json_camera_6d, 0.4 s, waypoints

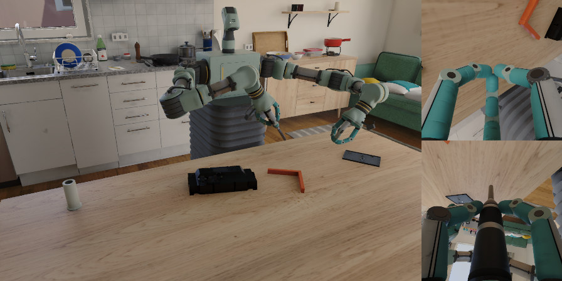R 256 -77 1214, 53 65 55, -21 -53 82, 24, tips 0 -21 146, 17 8 145, -17 9 145. L 517 -1 1242, -57 79 21, -49 -12 -86, 3, tips 0 12 143, 8 -4 142, -7 -3 142. Base. Camera 625, -1 -91 -41
{"right": {"position": [0.256, -0.077, 1.214], "rotation": [-0.824, 0.548, 0.142, -0.209, -0.527, 0.824], "gripper": 0.024, "thumb": [0.000, -0.021, 0.146], "index": [0.017, 0.008, 0.145], "middle": [-0.017, 0.009, 0.145]}, "left": {"position": [0.517, -0.001, 1.242], "rotation": [0.655, 0.600, -0.460, -0.491, -0.125, -0.862], "gripper": 0.003, "thumb": [0.000, 0.012, 0.143], "index": [0.008, -0.004, 0.142], "middle": [-0.007, -0.003, 0.142]}, "base": [0.000, 0.000, 0.000]}

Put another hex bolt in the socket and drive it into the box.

{"right": {"position": [0.256, -0.077, 1.214], "rotation": [-0.824, 0.548, 0.142, -0.209, -0.527, 0.823], "gripper": 0.009, "thumb": [0.000, 0.001, 0.134], "index": [-0.006, -0.009, 0.127], "middle": [0.006, -0.009, 0.128]}, "left": {"position": [0.607, 0.000, 1.287], "rotation": [0.569, 0.451, -0.688, -0.737, -0.092, -0.670], "gripper": 0.000, "thumb": [0.000, 0.009, 0.143], "index": [0.004, -0.002, 0.141], "middle": [-0.003, -0.002, 0.141]}, "base": [0.000, 0.000, 0.000]}
